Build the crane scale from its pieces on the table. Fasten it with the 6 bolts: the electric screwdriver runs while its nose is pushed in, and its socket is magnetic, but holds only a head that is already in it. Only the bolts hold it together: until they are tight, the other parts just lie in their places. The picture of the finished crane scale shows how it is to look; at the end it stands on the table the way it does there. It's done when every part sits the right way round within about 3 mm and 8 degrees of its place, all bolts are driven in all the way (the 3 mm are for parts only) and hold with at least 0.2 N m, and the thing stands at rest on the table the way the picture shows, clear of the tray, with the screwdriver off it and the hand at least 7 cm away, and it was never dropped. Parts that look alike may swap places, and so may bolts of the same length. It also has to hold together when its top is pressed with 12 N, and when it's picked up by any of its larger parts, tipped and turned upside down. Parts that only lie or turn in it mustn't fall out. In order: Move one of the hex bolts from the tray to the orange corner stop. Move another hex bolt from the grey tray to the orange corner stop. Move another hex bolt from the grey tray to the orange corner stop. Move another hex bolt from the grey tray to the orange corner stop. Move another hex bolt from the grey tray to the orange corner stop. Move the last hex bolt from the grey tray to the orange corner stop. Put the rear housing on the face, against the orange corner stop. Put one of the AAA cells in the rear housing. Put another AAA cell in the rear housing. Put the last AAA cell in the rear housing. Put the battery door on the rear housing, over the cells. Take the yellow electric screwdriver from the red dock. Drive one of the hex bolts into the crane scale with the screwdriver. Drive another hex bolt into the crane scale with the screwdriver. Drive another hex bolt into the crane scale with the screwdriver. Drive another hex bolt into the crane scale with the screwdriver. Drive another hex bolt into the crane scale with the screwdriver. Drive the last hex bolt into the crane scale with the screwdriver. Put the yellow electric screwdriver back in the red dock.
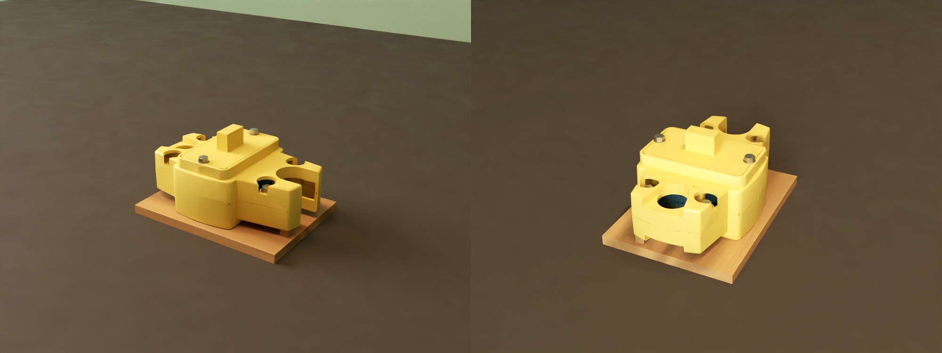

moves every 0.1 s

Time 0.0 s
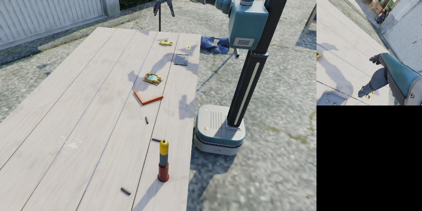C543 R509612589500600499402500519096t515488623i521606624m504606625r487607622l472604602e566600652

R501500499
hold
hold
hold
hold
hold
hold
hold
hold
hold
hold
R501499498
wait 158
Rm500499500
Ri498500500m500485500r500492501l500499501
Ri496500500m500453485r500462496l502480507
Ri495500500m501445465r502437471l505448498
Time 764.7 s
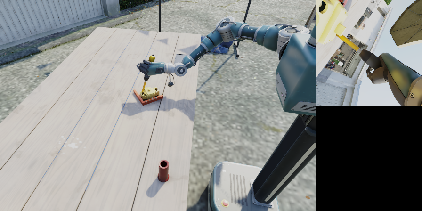C543 R473646493416491554448485416000t511546621i517553624m506540573r490540571l476538568e590606514

hold
hold
hold
hold
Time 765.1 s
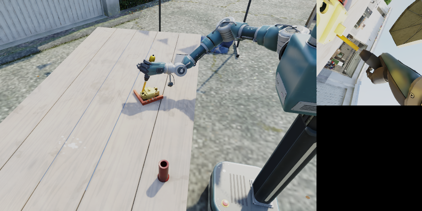C543 R474646493416491554448485416000t511546621i517553624m506540573r490540571l476538568e590606514

hold
R505516499503500504500
R505516499503500505500m501500496
R505516499
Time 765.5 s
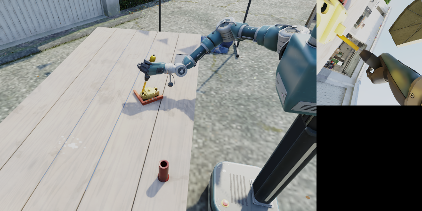C543 R474646493416490554448483416000t511546621i517553624m506540573r490540571l476538568e590606514

R503516498503499504500
R501516498503500503500
R501516497503500503500
hold
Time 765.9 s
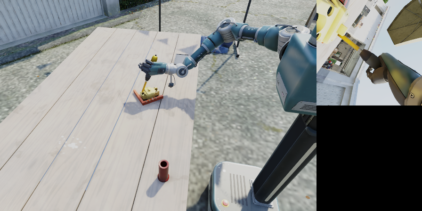C543 R476646494416488553449481416000t511546621i517553624m506540573r490540571l476537568e591607514

R500515497
R500515497503501502500
hold
hold
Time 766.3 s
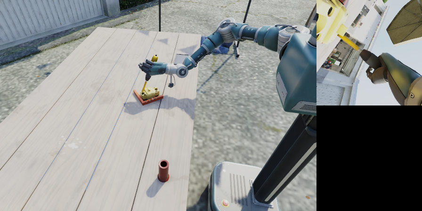C543 R476646494416488553450480416000t511546621i517553624m506540573r490540571l476537568e591607514

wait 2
R499513496
R499510496
R500507496
R501503496
R502500497
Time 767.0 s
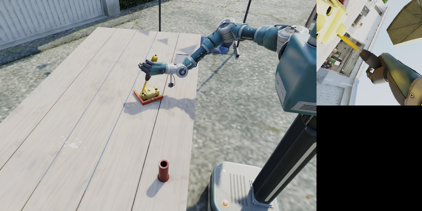C543 R476646494416488553450481416000t511546621i517553624m506540573r490540571l476537568e591607514

R502497498
R503496498m500500496
R503495498502501500500
R502494498502500499500
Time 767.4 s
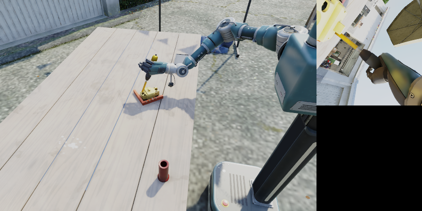C543 R476644493416486553449482416000t512546621i517553624m506539573r490540571l477538568e592606515

R501492499502500498500
R501492499
R501495499501500499500
hold
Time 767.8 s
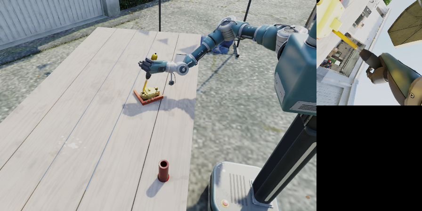C543 R476642493416487553449485415000t512546621i517553624m506539572r490540571l477538568e593605516

hold
hold
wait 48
R501497499
R501494498
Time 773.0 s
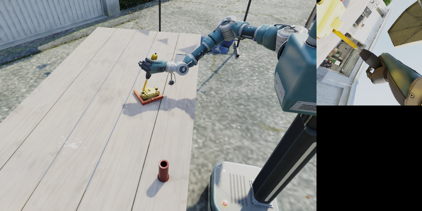C543 R476642494416487553449485415000t512546621i517553624m506539572r490540571l477538568e593605516

R501490497e500493502
R501484495502499499500
R500481492505498499500
R501482486509496498500
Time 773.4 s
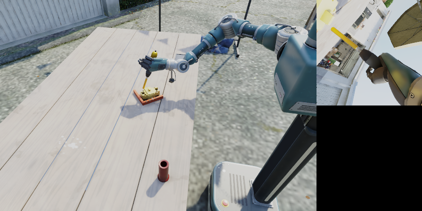C543 R476637492416485551450488414000t512546621i517553624m506539572r490540571l477538568e594602517

R501486478513493496500
R501488473516492496500
R501490470517491496500e496486500
R502494468517491496500
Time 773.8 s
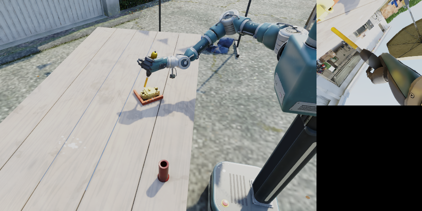C543 R476633482410480539459509409000t511546621i517553624m506539572r490540571l477538568e593597517

R503495468518491495500
R505499468518491495500
R505501469518491496500
R507505469518491495500
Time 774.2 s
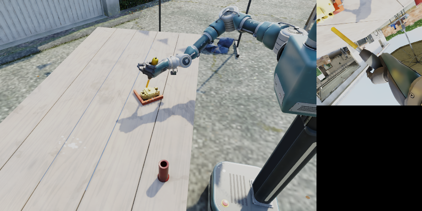C543 R477632469405477522471534410000t511546621i517553624m506539572r490540571l477538568e591593517

R508508469518491495500e490486495
R508508471518491495500
R508510472518491496500
R509512473518491496500e489489493
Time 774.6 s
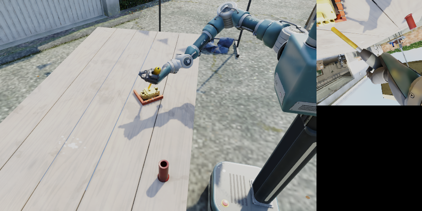C543 R480636457402479505484557419000t511546621i517553624m506539572r490540571l477538568e587587514

R510513472518491495500e487489492
R511515473518491495500e486488490
R512519473518491495500e484488488
R513523476518492495500e484490487
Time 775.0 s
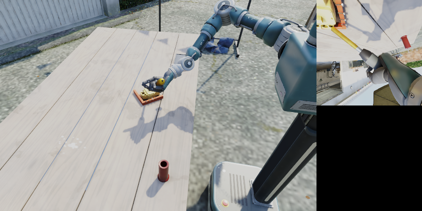C543 R484644446402485488497576435000t511546621i517553624m506539572r490540571l477538568e582583511

R513519478518492496500e483486485
R514521479519491495500e481484482
R514522480519491495500e479484479
R515524481518491495500e479486478
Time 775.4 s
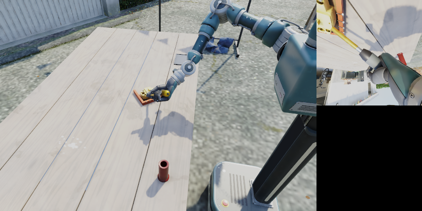C543 R489653437404495474508590456000t511546621i517553624m506539572r490540571l477538568e574577504

R516527483518492495500e479488476
R517528486519492495500e478490474
R517529487519491496500
R517530488518491496500e481499476
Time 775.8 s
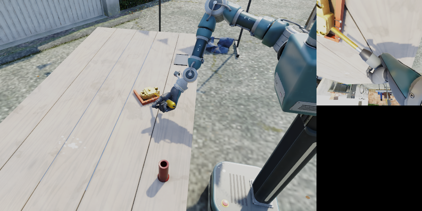C543 R495665431408508463516597481000t511546621i517553624m506539572r490540571l477538568e566573494

R517533489516492495500e485509482
R514529492513494496500e489513487
R509524495509496498500e491513490
R505517497505498498500e495512495
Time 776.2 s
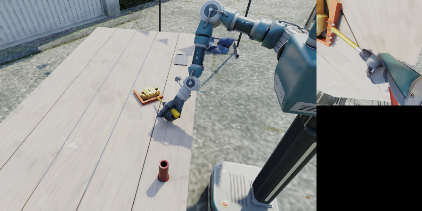C543 R501678428412519457521598501000t511546621i517553624m506539572r490540571l477538568e561578489

R502510498
hold
R501501499501500500500
hold
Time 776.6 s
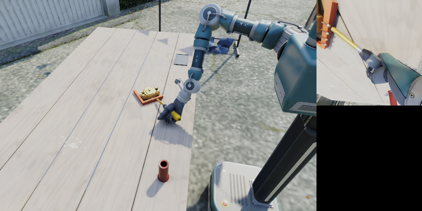C543 R501681428412520457521598502000t511546621i517553624m506539572r490540571l477538568e561581489

hold
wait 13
R500499500
R500499502e502501503
R499499503
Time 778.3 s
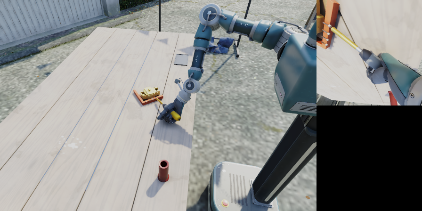C543 R501681428412520457521598503000t511546621i517553624m506539572r490540571l477538568e561581489

R499500503e504504506
hold
Re502504504
R500499499
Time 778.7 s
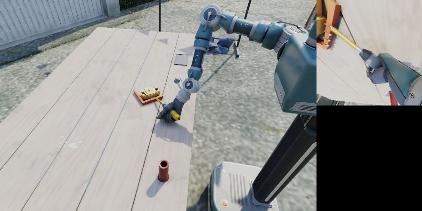C543 R500681429412520457521598503000t511546621i517553624m506539572r490540571l477538568e562583491

Re502504503
hold
Re503503504
R500497500
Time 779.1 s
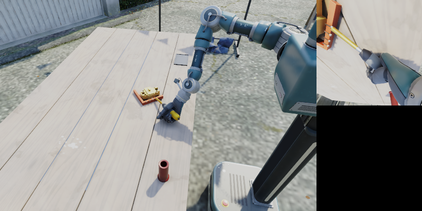C543 R500681429412520457521598503000t511546621i517553624m506539572r490540571l477538568e563585493

Re502504504
R500500501
Re502504503
hold
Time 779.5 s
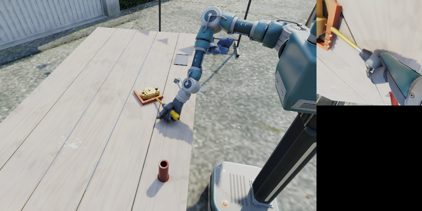C543 R500681430412520457521598503000t511546621i517553624m506539572r490540571l477538568e565587495

R500499500e502503503
hold
hold
hold
hold
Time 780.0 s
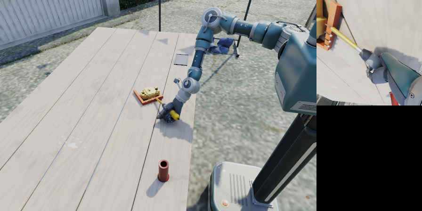C543 R500681430412521457521598503000t511546621i517553624m506539572r490540571l477538568e565588495

hold
hold
R500498499498501503500
R499497499496502510500
R499496499494503515500
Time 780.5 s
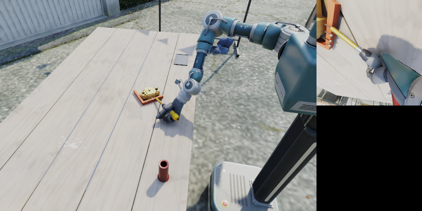C543 R499680430410511459513599499000t511546621i517552624m506539572r490540571l477538568e568593498

R499494500493503517500
R499492500492503517500
R500490501491503516500
R500490501490503516500t508526486
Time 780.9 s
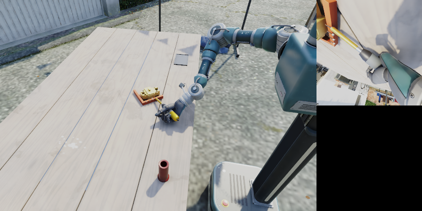C543 R498676430408486464490599487000t511546621i517552624m506539572r490540571l477538568e579610505

R501490501490503516500
R502491502491503516500
R503491502491503516500
R503492502492503516500
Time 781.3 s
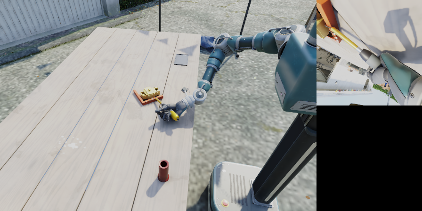C543 R499672432412462472468592476000t511546621i517552624m506539572r490540571l477538568e589623506

R504492502492503517500
R504493502492503517500
R504493503491503516500
R503494502494502512500
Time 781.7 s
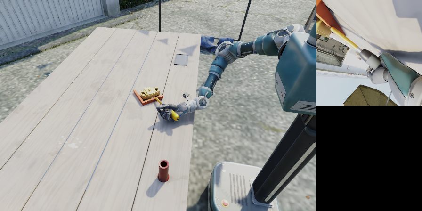C543 R501668434422440481448579468000t511546621i517552624m506539572r490540571l477538568e593633503

R502497501497501506500
R501500499501500499500
R500501498504498494500
R498503498507497489500
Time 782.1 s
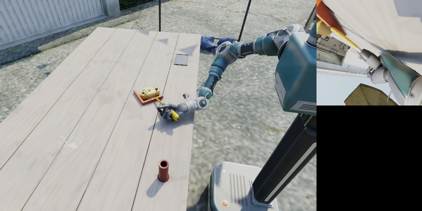C543 R501669433421442479450581469000t511546621i517552624m506539572r490540571l477538568e594633503

R498505498508497485500
R498506497509497483500
R499507497510496482500
R499505497508496485500
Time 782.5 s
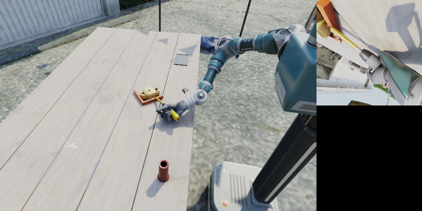C543 R499673432412465470470593478000t511546621i517552624m506539572r490540571l477538568e592627506

R501503498505497490500
R501503497504498493500
R501503496505498492500
R501503494506498490500
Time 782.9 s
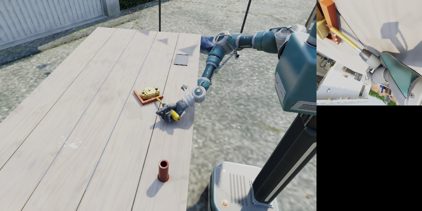C543 R500675431409477465481597484000t511546621i517552624m506539572r490540571l477538568e588621507

R502502493507498488500
R503501492507498487500
R503499493507498488500
R503499494506498490500
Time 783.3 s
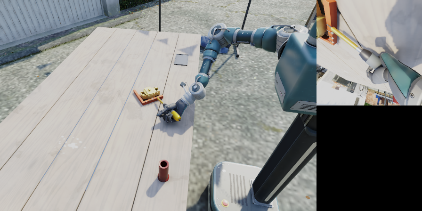C543 R500676429408494461497600492000t511546621i517552624m506539572r490540571l477538568e580610506

R502499496505498493500
R501499498503499496500
hold
R501499498
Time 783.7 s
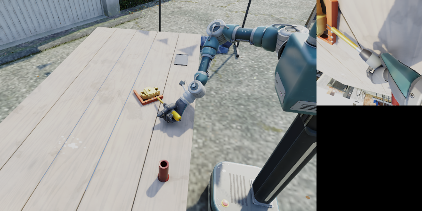C543 R501676428408500460502600495000t511546621i517552624m506539572r490540571l477538568e577605504

hold
hold
hold
hold
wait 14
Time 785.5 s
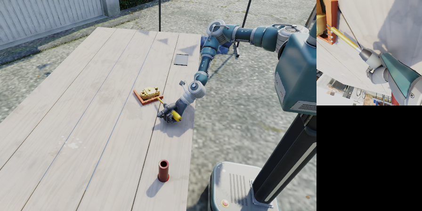C543 R501676428408500460502600495000t511546621i517552624m506539572r490540571l477538568e577605504

hold
hold
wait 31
R500497499500500499500
R500493499
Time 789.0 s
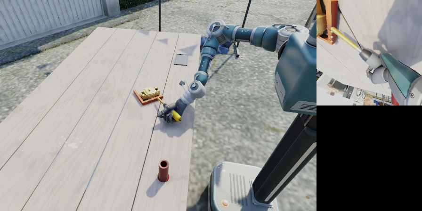C543 R501676428408500460502600495000t511546621i517552624m506539572r490540571l477538568e577605504

R497485500498502499500
R495478503495504500500
R491470507490506500500
R488466511486508500500
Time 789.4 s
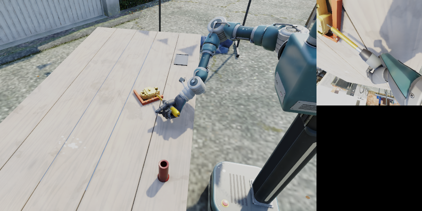C543 R498668430407497465501599487000t511546621i517552624m506539572r490540571l477538568e578602507

R487464514483510500500
R487465517483510500500
R487467519483510500500
R486469519483510501500
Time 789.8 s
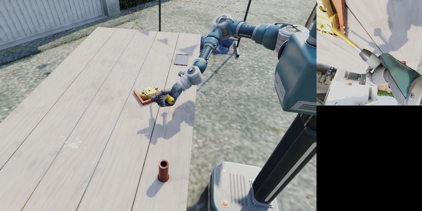C543 R493654437403490480498593464000t511546621i517552624m506539572r490540571l477538568e585600512

R487471520482510501500
R488472522482510501500
R489473524483511500500
R489475526483511500500
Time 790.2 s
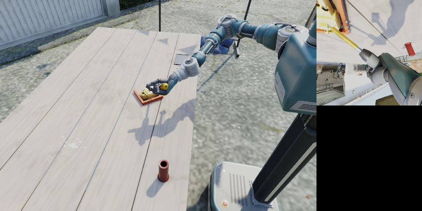C543 R487643447401486497490581443000t511546621i517552624m506539572r490540571l477538568e591602515

R489477526482510500500
R489480527482510500500
R490483527483510501500
R490487530483511501500
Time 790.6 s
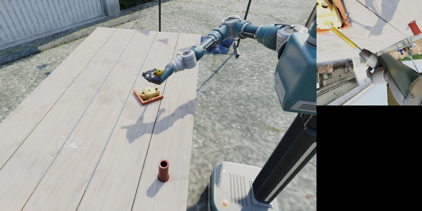C543 R483635459402486515480565427000t511546621i517552624m506539572r490540571l477538568e597604517

R492490532482511500500
R492491533482510500500
R494494534483510500500
R496497534483511500500
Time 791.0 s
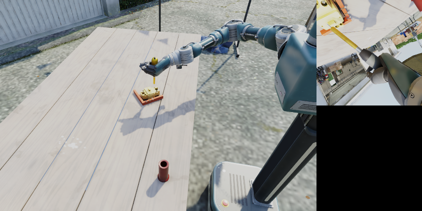C543 R479632474405492532468545417000t511546621i517552624m506539572r490540571l477538568e602609518

R498499534482511501500
R498501535482511501500
R498504534483510500500
R499507531484509500500
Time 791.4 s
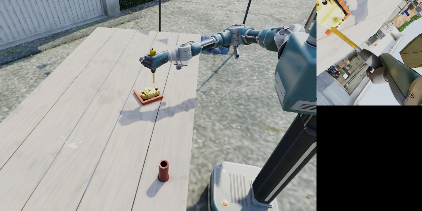C543 R478633488411501546455523414000t511546621i517552624m506539572r490540571l477538568e606615518

R500511524487507500500e506513498
R501513516491505500500
R502511507496503500500
R502508501
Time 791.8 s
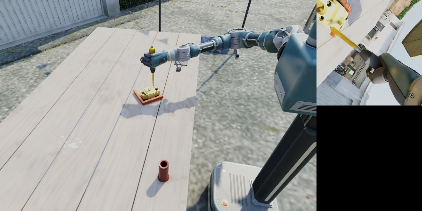C543 R478639497415507552449511415000t511546621i517552624m506539572r490540571l478538568e609621517

R501504499
R501501499
hold
hold
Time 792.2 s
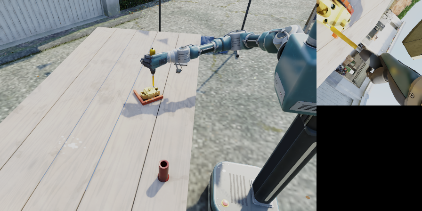C543 R478640497415507553448512415000t511546621i517552624m506539572r490540571l478538568e609622516

hold
hold
hold
hold
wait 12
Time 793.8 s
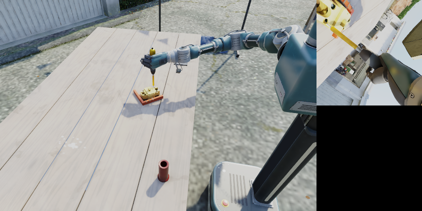C543 R478640497415507553448512415000t511546621i517552624m506539572r490540571l478538568e609622516

hold
hold
hold
hold
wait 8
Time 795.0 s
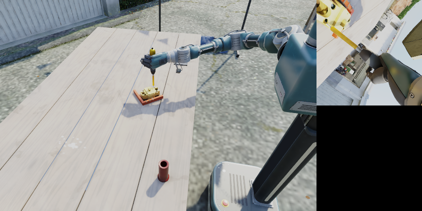C543 R478640497415507553448512415000t511546621i517552624m506539572r490540571l478538568e609622516

R501499498
R501501498
R501502497
R502503497
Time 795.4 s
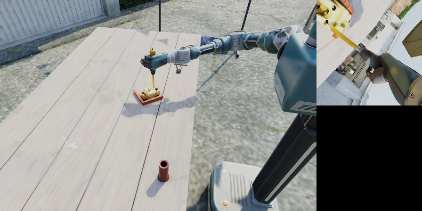C543 R478641496415507553448512415000t511546621i517552624m506539572r490540571l478538568e609623516

R502502497
R502502498
R501501499
hold
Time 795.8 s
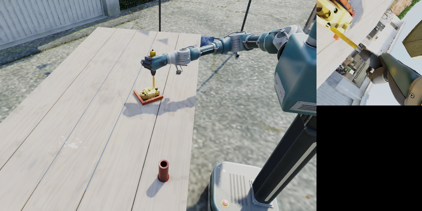C543 R479642496415507553448512415000t511546621i517552624m506539572r490540571l478538568e610624516

R501501499
R501501499
R501501499
R501501499
R501502499
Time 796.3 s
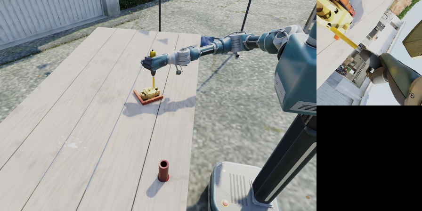C543 R479642496415507553448512415000t511546621i517552624m506539572r490540571l477538568e609624516

hold
hold
Rm500500496
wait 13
R501500498
R501498498
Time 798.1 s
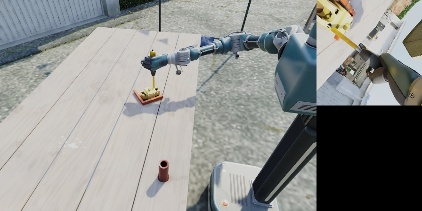C543 R479643496415507553448512415000t511546621i517552624m506539572r490540571l477538568e609624516

R501497498
hold
R502498499
R502499499
